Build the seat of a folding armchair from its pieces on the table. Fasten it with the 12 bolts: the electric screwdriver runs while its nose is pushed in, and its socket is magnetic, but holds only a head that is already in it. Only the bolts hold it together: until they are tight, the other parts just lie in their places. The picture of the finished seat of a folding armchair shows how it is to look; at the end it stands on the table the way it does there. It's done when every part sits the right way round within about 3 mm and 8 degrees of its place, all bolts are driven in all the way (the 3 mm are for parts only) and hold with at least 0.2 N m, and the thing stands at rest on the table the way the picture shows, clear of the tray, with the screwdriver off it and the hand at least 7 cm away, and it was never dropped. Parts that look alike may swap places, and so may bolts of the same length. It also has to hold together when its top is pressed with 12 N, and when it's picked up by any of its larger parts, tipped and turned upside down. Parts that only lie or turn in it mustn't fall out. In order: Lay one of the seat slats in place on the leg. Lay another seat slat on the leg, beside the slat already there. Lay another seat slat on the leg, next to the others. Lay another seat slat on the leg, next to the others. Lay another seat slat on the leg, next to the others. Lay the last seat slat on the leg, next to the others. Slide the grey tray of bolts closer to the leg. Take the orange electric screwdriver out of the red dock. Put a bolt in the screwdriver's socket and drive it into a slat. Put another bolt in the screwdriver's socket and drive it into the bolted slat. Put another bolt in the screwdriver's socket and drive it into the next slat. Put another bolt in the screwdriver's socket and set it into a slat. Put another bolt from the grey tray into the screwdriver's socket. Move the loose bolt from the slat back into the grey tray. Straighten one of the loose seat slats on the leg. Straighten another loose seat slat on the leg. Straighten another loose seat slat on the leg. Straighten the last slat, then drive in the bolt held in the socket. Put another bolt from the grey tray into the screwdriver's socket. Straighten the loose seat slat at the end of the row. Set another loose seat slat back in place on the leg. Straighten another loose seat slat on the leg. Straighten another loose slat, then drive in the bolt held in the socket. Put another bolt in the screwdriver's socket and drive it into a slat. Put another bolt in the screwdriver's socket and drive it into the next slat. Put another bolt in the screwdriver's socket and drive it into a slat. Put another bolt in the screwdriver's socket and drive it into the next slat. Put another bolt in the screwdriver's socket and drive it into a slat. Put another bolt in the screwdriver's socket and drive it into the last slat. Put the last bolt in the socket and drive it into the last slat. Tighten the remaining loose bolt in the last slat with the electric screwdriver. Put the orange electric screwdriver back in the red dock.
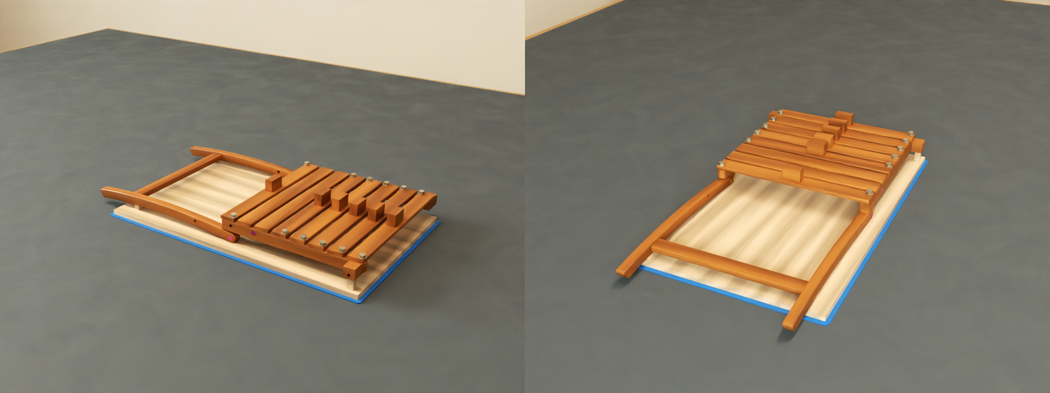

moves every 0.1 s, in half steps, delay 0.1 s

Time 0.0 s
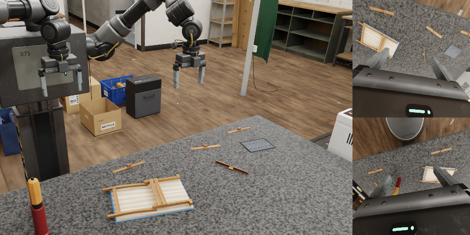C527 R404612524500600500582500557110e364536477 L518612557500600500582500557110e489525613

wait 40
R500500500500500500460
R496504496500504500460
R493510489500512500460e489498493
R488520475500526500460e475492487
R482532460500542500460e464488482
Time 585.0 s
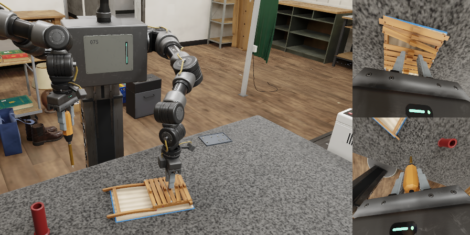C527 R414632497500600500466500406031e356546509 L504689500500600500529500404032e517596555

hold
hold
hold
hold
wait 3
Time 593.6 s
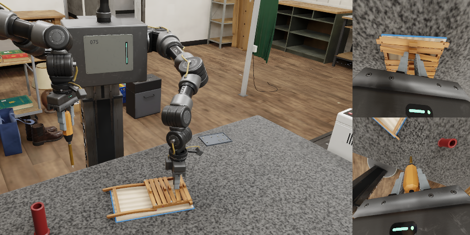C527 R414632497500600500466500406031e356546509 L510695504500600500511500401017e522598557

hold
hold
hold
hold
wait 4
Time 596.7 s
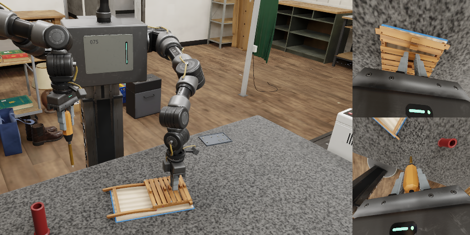C527 R414632497500600499466500406031e356546509 L508695502500600500528500404017e519600557

hold
hold
hold
hold
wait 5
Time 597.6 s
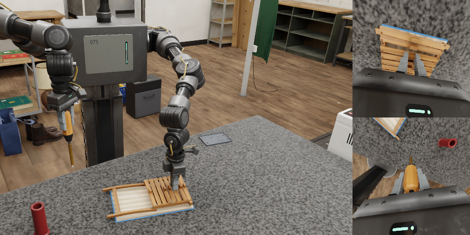C527 R414632497500600499466500406031e356546509 L508695502500600500528500404017e519600557

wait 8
L500502502502500500515
hold
hold
L500502500500500500500
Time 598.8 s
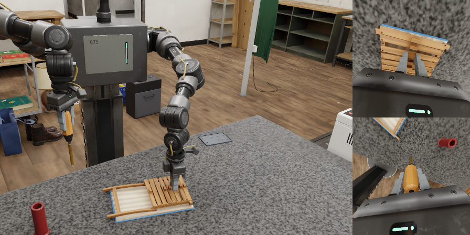C527 R414632497500600500466500406031e356546509 L508696502500600500528500404026e519600556

hold
hold
L500492502
L500482500
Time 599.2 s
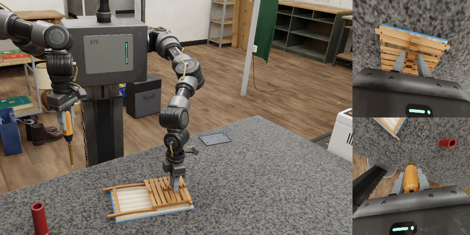C527 R414632497500600500466500406031e356546509 L508696502500600500528500404032e519600556

L502470500
L500466500
L500472500e506474501
L500484500
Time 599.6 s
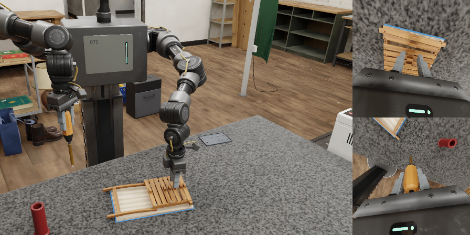C527 R414632497500600500466500406031e356546509 L508690502500600500528500404032e521596557

hold
hold
hold
hold
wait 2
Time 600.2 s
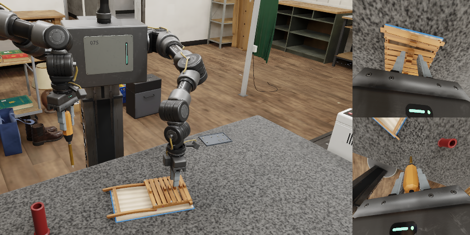C527 R414632497500600499466500406031e356546509 L508689502500600500528500404032e521595557

hold
hold
hold
hold
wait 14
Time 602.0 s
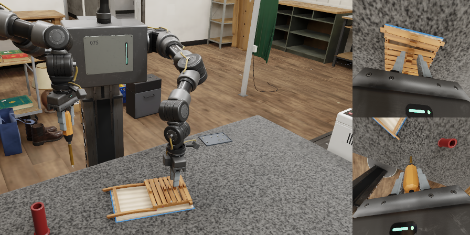C527 R414632497500600500466500406031e356546509 L508689502500600500528500404032e521595557

hold
hold
hold
hold
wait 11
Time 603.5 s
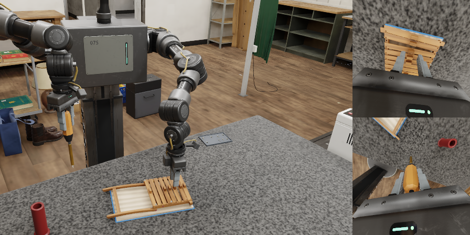C527 R414632497500600500466500406031e356546509 L508689502500600500528500404032e521595557

hold
hold
hold
hold
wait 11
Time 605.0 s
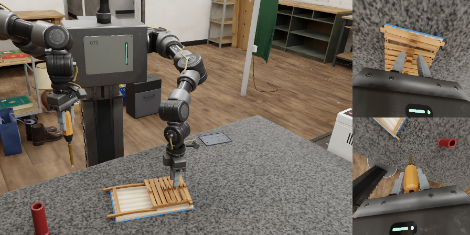C527 R414632497500600500466500406031e356546509 L508689502500600500528500404032e521595557

hold
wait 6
L504500502500500500505
L514504505500502500500
L521508508500504500500
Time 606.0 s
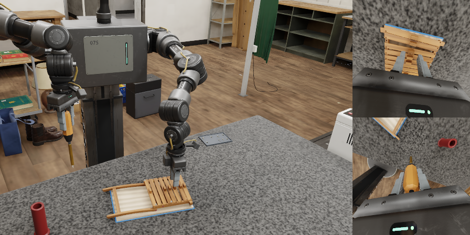C527 R414632497500600500466500406031e356546509 L508689502500600500528500404032e522595557

L527514511500506500500
L525518511500506500497
L518520506
L508520503
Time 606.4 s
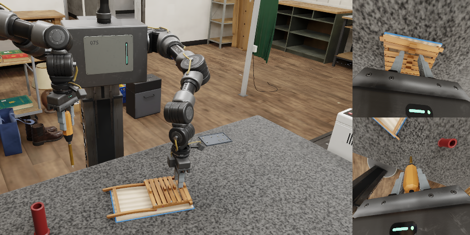C527 R414632497500600500466500406031e356546509 L513692504500600500524500403034e524597558

L500518500
L500514500
hold
hold
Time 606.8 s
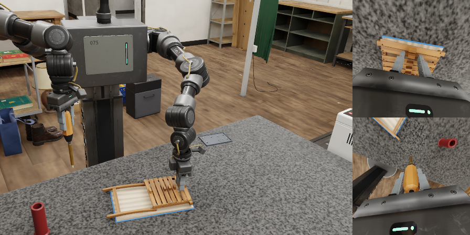C527 R414632497500600500466500406031e356546509 L514696504500600500524500403034e524599558

L500500500500500500466
hold
hold
hold
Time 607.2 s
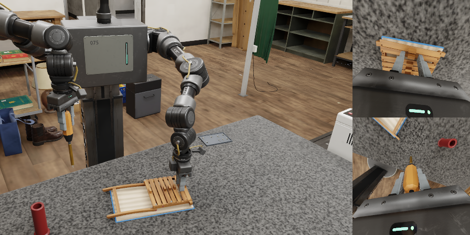C527 R414632497500600500466500406031e356546509 L514696504500600500524500403020e523599558

hold
L500498502
hold
hold
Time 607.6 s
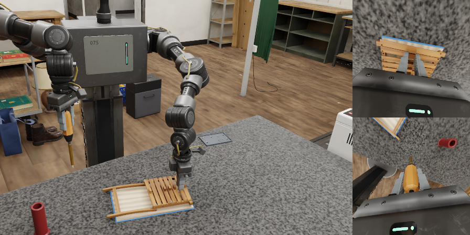C527 R414632497500600500466500406031e356546509 L514696504500600500524500403017e524599558

hold
hold
hold
hold
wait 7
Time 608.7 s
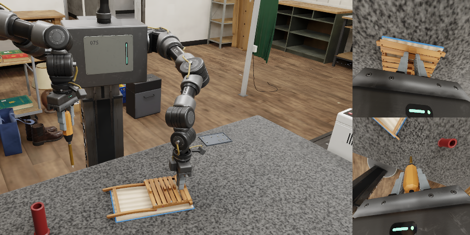C527 R414632497500600500466500406031e356546509 L514696504500600500524500403017e524599558

hold
hold
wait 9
L496498500500496500500
L492498499500494500500
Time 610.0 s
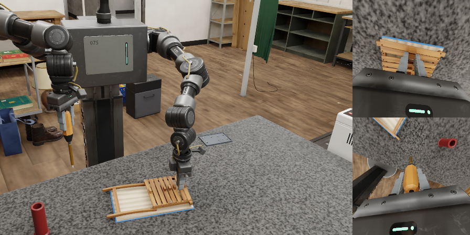C527 R414632497500600500466500406031e356546509 L514696504500600500524500403017e523599558

L492500499500494500500
L496502500500494500500
hold
hold
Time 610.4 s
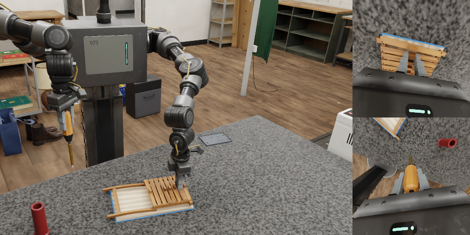C527 R414632497500600500466500406031e356546509 L512696504500600500529500404017e523600558

hold
hold
hold
hold
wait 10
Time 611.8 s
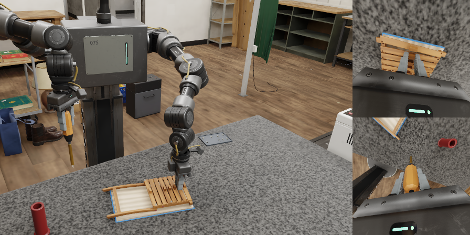C527 R414632497500600500466500406031e356546509 L513696504500600500529500404017e523600558

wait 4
L500500500500500500515
hold
hold
hold
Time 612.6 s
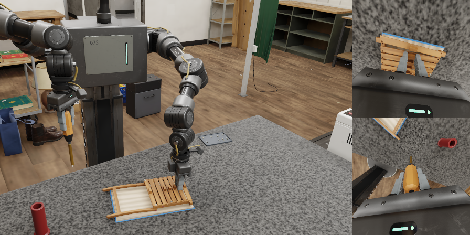C527 R414632497500600500466500406031e356546509 L513696504500600501529501404032e522600558

hold
hold
L500494502
L500482500
L500470500
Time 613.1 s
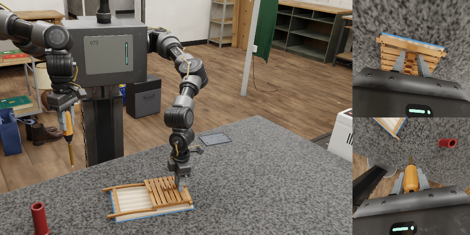C527 R414632497500600500466500406031e356546509 L512695504500600501529501404032e523599558

L500466500
L502470500
hold
L500494500
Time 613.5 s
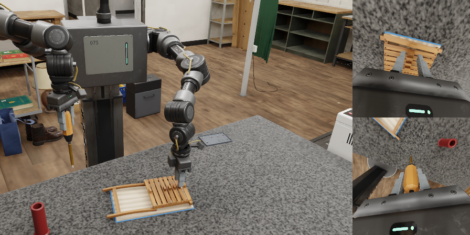C527 R414632497500600500466500406031e356546509 L513689503500600500529500404032e524595558

hold
hold
hold
hold
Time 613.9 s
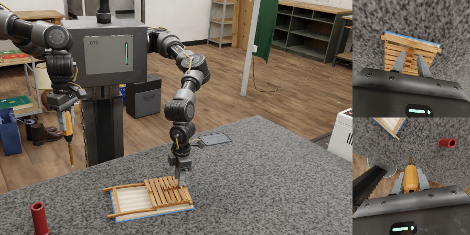C527 R414632497500600500466500406031e356546509 L513689503500600501529501404032e524595558

hold
hold
hold
hold
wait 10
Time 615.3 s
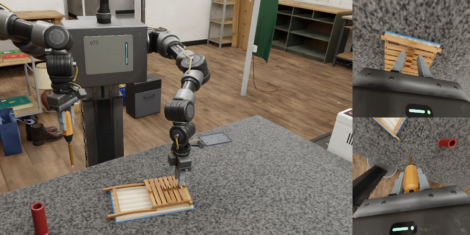C527 R414632497500600500466500406031e356546509 L513689503500600501529501404032e524595558

hold
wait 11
L502500502498500500505
L510502505498502500500
L519504508500504500500
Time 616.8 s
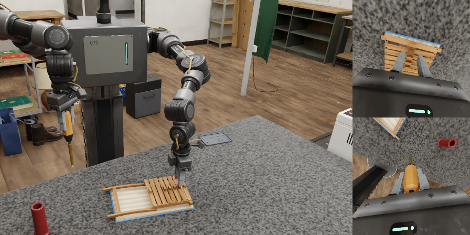C527 R414632497500600500466500406031e356546509 L513689503500600500529500404032e525595558

L525512509500506500500
L527518509500506500497
L519522506
L508520503500502500500
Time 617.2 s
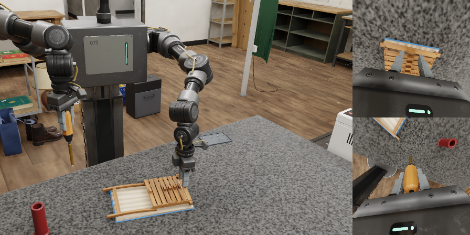C527 R414632497500600500466500406031e356546509 L518692505500600500525500403034e528597560

L502520502
L500516502
hold
hold
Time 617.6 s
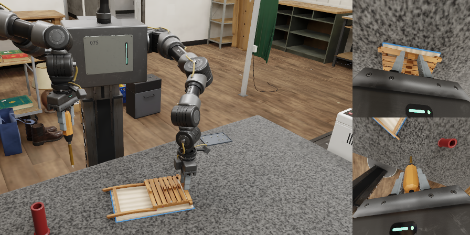C527 R414632497500600500466500406031e356546509 L518696505500600500525500403034e527599560

hold
L500500500500500500466
hold
hold
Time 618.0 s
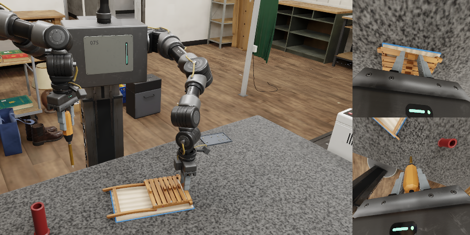C527 R414632497500600500466500406031e356546509 L518696505500600500525500403024e527599560

hold
hold
hold
hold
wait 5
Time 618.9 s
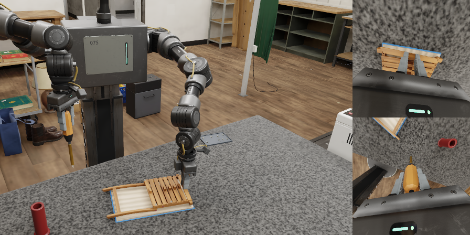C527 R414632497500600500466500406031e356546509 L518696505500600500525500403017e527599560

hold
hold
hold
hold
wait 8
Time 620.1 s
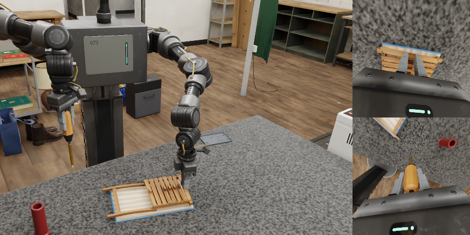C527 R414632497500600500466500406031e356546509 L518696505500600500525500403017e527599560

hold
hold
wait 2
L500498502500498500500
L498498502500494500500
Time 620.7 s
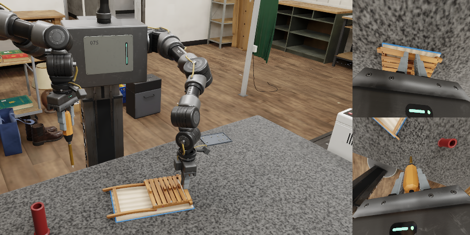C527 R414632497500600500466500406031e356546509 L518696505500600500525500403017e527599560

L498498500500492500500
L498502500
hold
hold
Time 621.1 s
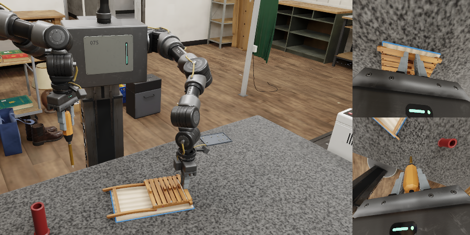C527 R414632497500600500466500406031e356546509 L518696505500600500528500404017e527600560

hold
hold
hold
hold
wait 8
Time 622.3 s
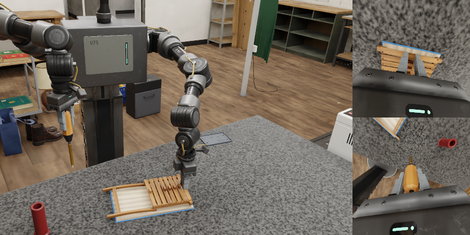C527 R414632497500600499466500406031e356546509 L518696505500600500528500404017e527600560

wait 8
L498502500500498500500
L498502498
hold
hold
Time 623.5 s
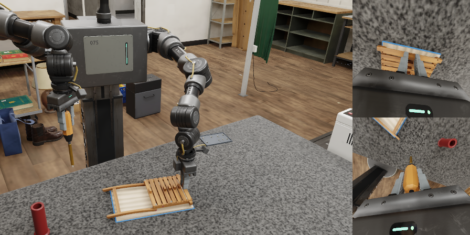C527 R414632497500600499466500406031e356546509 L518696505500600500529500404017e526600559

hold
hold
hold
hold
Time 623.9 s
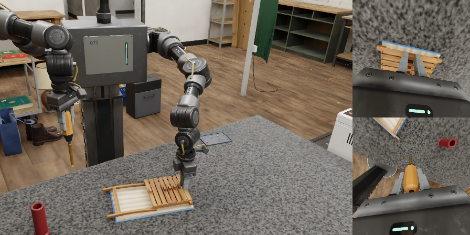C527 R414632497500600499466500406031e356546509 L518696505500600500529500404017e526600559

hold
hold
hold
hold
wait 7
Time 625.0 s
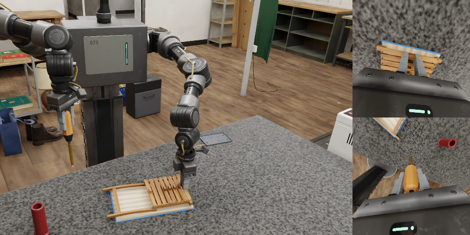C527 R414632497500600499466500406031e356546509 L518696505500600500529500404017e526600559

hold
hold
L500502500500500502515
hold
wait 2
